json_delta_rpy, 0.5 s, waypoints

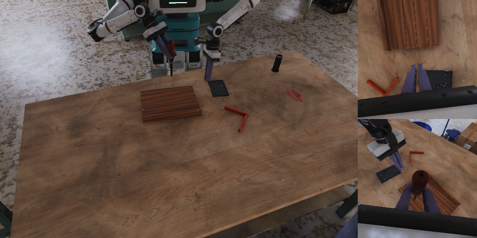R 443 -57 1010, 47 52 -71, 74 -67 0, 29. L 478 131 882, 18 -10 -98, -97 -16 -16, 8. Base. Camera 1592 -123 1693, -71 6 -70, 9 100 0

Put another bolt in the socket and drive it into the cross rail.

{"right": {"position": {"x": -21.1, "y": 102.4, "z": 11.5}, "rotation": {"roll": 0.5, "pitch": -0.4, "yaw": 10.5}, "grip": 0.01}, "left": {"position": {"x": -10.9, "y": 76.3, "z": -59.5}, "rotation": {"roll": 7.2, "pitch": 10.0, "yaw": -4.6}, "grip": 0.07}, "base": {"forward": 0.0, "left": 0.1, "turn_left": 0.0}}
